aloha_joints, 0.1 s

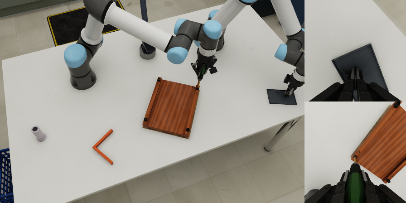R joints 48 23 84 106 89 48, 383 151 197, -2 0 -100, 1 -100 0, 28. L joints -35 22 115 137 90 -173, 573 610 28, 0 0 -100, 66 -75 0, 2. Camera 1102 -385 1228, -52 19 -83, 35 94 0
[-0.604, 0.393, 2.001, 2.394, 1.571, -3.023, 0.02, 0.844, 0.409, 1.458, 1.857, 1.553, 0.835, 0.33]

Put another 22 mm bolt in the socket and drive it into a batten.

[-0.604, 0.393, 2.001, 2.394, 1.572, -3.023, 0.00, 0.844, 0.413, 1.469, 1.873, 1.553, 0.844, 0.00]
